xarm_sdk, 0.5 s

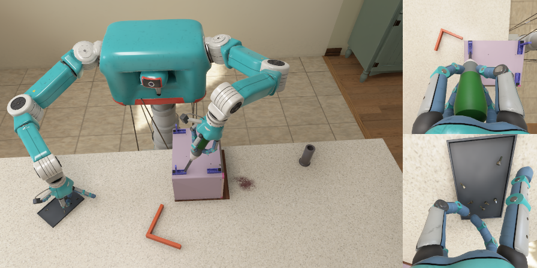R 536 -334 33, 0 0 -100, -100 -3 0, 8, tips 0 -11 111, 92 0 112, 0 11 111, -93 0 112. L 526 167 314, 0 -35 -94, -71 -66 25, 29, tips 0 23 122, 21 0 123, 0 -19 122, -21 0 122. Base. Camera 1139 148 1088, -65 2 -76, 5 100 -1
right.set_servo_cartesian([535.6, -333.9, 32.7, -179.8, 0.1, -88.2])
right.set_gripper_position(56)
right.move_thumb(0.0, -11.0, 110.9)
right.move_index(92.3, 0.0, 111.9)
right.move_middle(0.0, 10.8, 111.2)
right.move_ring(-92.7, 0.0, 111.6)
left.set_servo_cartesian([526.0, 166.6, 313.6, 165.0, -14.2, -43.1])
left.set_gripper_position(193)
left.move_thumb(0.0, 23.2, 122.0)
left.move_index(21.3, 0.0, 122.8)
left.move_middle(0.0, -18.8, 122.2)
left.move_ring(-21.4, 0.0, 122.4)
base.move(0.0, 0.0, 0.0)

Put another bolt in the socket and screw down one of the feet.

right.set_servo_cartesian([535.3, -333.8, 32.7, -179.7, 0.1, -88.2])
right.move_thumb(0.0, -10.8, 111.5)
right.move_index(95.9, 0.0, 108.5)
right.move_ring(-95.7, 0.0, 108.6)
left.set_servo_cartesian([524.9, 144.0, 318.3, 171.3, -8.4, -44.6])
left.set_gripper_position(96)
left.move_thumb(0.0, -0.7, 108.1)
left.move_index(-17.7, -6.0, 93.8)
left.move_middle(-2.0, 19.1, 92.3)
left.move_ring(17.7, -6.0, 93.5)
